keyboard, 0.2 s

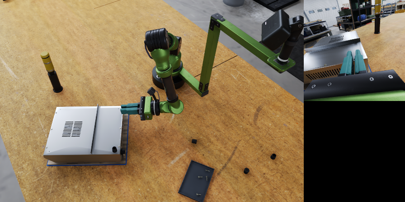R -125 913 747, -99 14 5, 5 0 100, 10. Camera 997, 0 75 66, 100 1 0

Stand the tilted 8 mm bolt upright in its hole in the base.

> x10
